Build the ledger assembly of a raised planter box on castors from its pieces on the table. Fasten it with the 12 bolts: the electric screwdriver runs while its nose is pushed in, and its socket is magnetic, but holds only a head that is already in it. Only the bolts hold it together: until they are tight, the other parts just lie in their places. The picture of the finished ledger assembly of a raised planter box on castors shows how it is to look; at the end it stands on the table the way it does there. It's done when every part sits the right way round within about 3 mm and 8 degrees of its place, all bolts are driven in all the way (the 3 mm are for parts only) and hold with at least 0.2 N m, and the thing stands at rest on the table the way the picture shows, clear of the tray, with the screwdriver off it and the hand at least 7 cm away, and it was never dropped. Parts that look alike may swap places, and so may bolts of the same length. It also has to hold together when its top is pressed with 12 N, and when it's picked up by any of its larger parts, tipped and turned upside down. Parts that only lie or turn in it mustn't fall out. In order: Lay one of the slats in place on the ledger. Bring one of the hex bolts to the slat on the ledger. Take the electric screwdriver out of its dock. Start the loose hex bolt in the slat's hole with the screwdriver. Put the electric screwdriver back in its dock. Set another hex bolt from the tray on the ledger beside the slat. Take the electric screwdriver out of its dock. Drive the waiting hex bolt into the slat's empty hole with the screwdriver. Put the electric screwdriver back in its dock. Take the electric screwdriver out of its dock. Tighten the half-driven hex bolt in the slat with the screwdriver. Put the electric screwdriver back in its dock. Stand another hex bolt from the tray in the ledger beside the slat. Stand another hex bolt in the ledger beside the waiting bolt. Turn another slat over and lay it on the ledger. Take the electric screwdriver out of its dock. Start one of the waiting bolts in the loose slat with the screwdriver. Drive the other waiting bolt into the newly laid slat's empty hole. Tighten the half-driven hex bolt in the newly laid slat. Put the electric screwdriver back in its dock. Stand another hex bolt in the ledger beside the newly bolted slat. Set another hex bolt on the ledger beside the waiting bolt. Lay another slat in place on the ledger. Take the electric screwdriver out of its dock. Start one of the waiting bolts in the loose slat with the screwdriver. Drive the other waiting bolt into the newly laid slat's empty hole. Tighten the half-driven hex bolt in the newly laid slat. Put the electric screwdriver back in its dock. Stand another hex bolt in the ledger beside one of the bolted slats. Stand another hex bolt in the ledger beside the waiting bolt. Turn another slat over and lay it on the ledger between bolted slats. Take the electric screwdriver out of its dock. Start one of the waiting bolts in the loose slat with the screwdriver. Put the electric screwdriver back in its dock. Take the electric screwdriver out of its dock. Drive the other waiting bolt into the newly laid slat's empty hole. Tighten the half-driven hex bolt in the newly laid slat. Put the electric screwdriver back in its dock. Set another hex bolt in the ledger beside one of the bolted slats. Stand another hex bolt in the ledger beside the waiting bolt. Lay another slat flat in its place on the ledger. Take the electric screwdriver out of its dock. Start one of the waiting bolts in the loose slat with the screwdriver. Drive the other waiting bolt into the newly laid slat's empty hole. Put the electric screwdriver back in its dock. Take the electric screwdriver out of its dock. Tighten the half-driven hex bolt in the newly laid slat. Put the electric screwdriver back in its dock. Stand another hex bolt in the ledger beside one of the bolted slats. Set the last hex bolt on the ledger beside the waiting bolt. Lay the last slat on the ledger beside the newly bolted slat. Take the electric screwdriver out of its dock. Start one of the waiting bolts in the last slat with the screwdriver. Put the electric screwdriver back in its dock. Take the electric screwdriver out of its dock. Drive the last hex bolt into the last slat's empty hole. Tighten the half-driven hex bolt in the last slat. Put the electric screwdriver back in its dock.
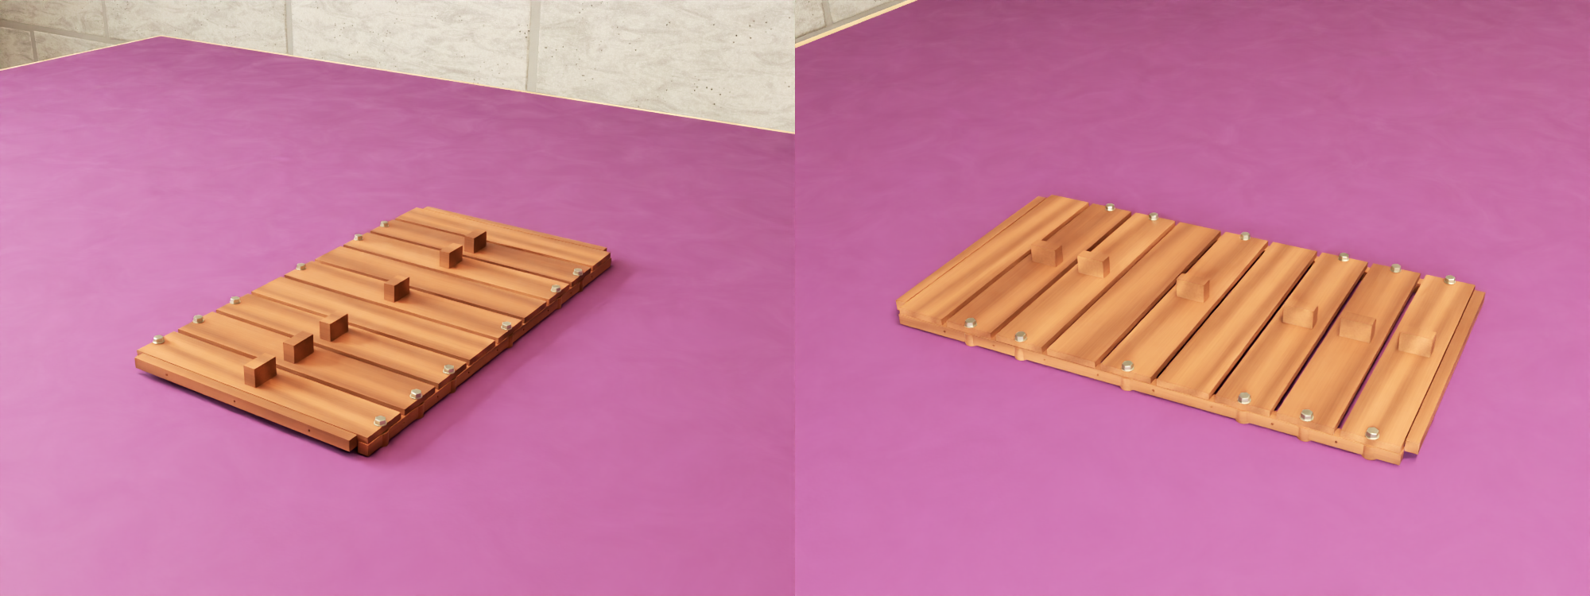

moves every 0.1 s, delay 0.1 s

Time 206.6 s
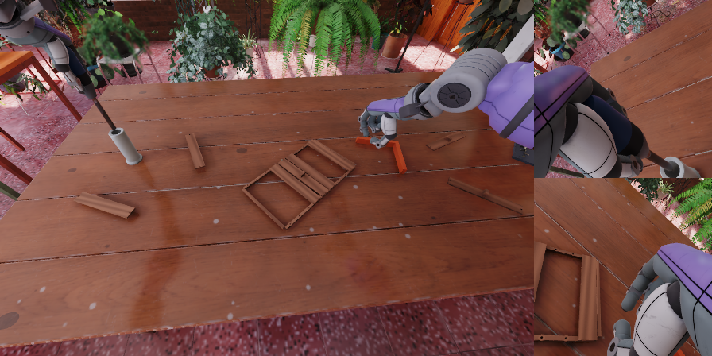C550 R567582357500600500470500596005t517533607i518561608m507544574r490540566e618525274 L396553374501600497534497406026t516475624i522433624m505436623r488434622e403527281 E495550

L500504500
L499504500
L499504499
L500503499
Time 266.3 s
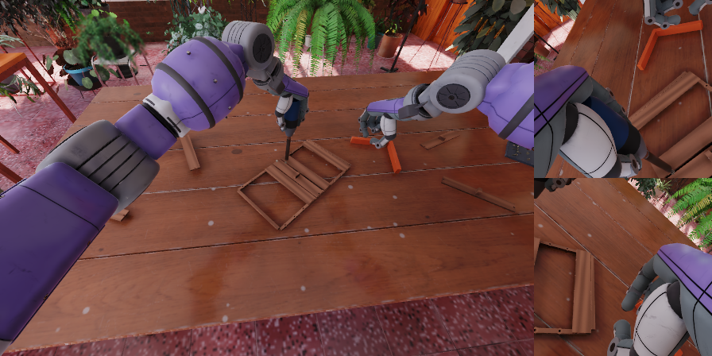C550 R567582357500600500470500596005t517533607i518561608m507544574r490540566e618525274 L518577368499600502419500441028t516474624i521430625m504431624r488433622e452545299 E495550

L499503499e497499500
L500503499
L500503500
L500505500
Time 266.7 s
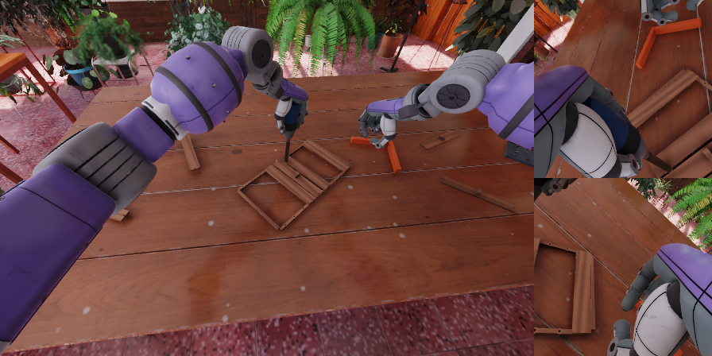C550 R567582357500600500470500596005t517533607i518561608m507544574r490540566e618525274 L517579368499600502419500441028t516474624i521430625m504431624r488433622e451545299 E495550

L500499500
hold
hold
hold
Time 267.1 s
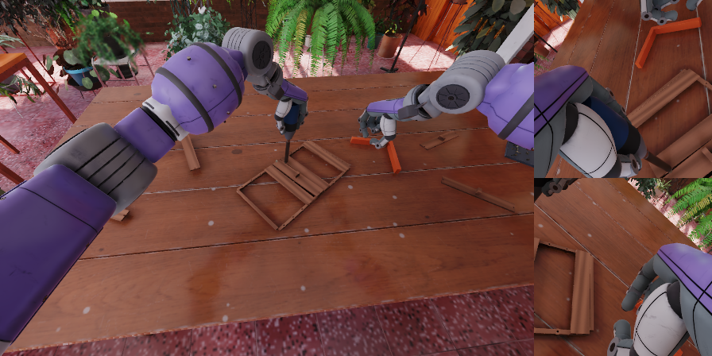C550 R567582357500600500470500596005t517533607i518561608m507544574r490540566e618526274 L517579368499600502419500441028t516474624i521430625m504431624r488433622e451546299 E495550

hold
hold
hold
hold
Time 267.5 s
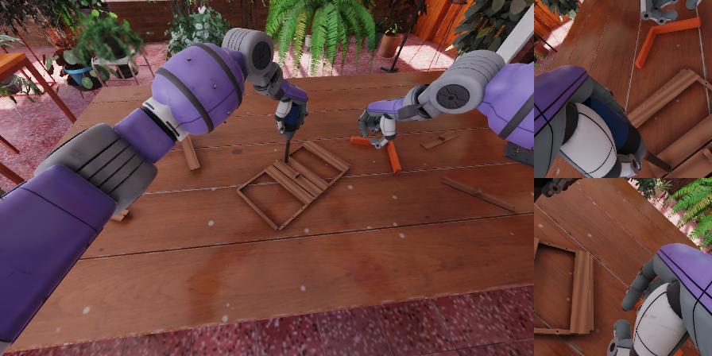C550 R567582357500600500470500596005t517533607i518561608m507544574r490540566e618526274 L517579368499600502419500441028t516474624i521430625m504431624r488433622e451546299 E495550

L500498500
hold
L499498499
L498498498
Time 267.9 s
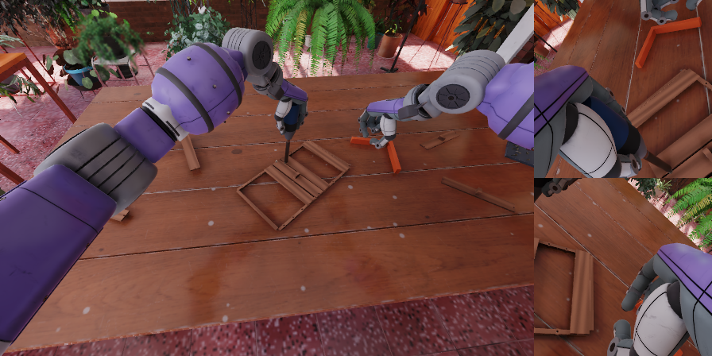C550 R567582357500600500470500596005t517533607i518561608m507544574r490540566e618525274 L517579368499600502419500441028t516474624i521430625m504431624r488433622e451545299 E495550

L498499498
hold
L500502499
L500504499
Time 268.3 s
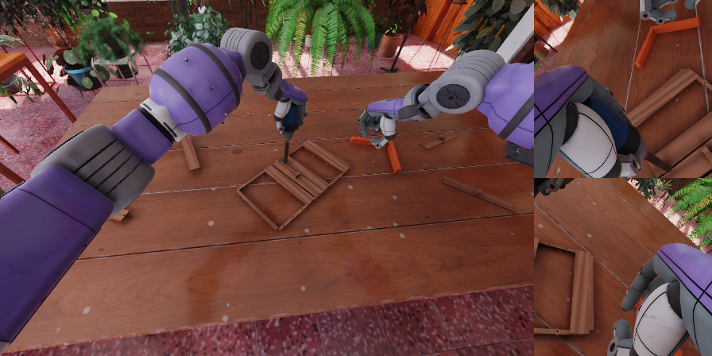C550 R567582357500600500470500596005t517533607i518561608m507544574r490540566e618525274 L517579367499600502419500441028t516474624i521430625m504431624r488433622e450546299 E495550

L500504499
L500506500
hold
L499504500
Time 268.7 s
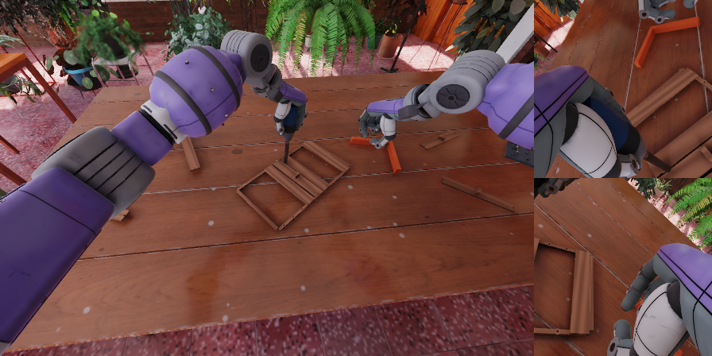C550 R567582357500600500470500596005t517533607i518561608m507544574r490540566e618526274 L517580367499600502419500441028t515474624i521430625m504431624r488433622e450547299 E495550

L499501500
L500498500
L500496500
L500494500
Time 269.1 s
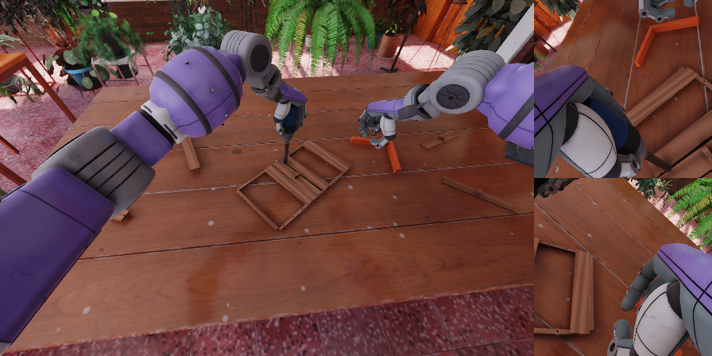C550 R567582357500600500470500596005t517533607i518561608m507544574r490540566e618526274 L517580367499600502419500441028t515474624i521430625m504431624r488433622e450546298 E495550

L501490502
L502489503
L503488504
L502489504
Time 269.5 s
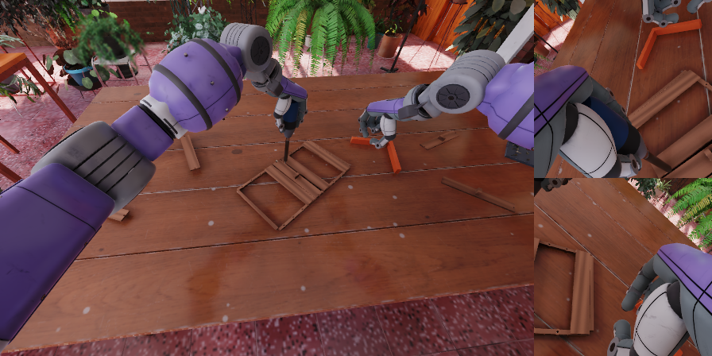C550 R567582357500600500470500596005t517533607i518561608m507544574r490540566e618525274 L517577368499600501419500441028t515474624i521430625m504431624r488433622e451545299 E495550

L501493502
hold
hold
hold
